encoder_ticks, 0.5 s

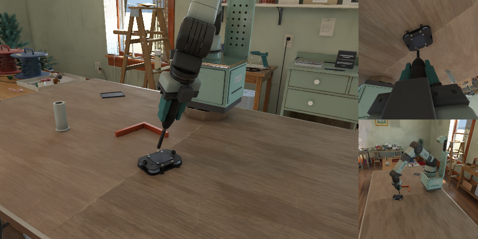R joints -35 49 -16 95 -6 53 -33, 447 104 155, -13 -37 -92, 87 -49 7, 35. Camera 1023 478 414, -80 -48 -37, -52 85 3
1646,2609,1868,3124,1980,2655,1677,35

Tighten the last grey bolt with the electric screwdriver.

1654,2580,1865,3137,1973,2666,1665,26
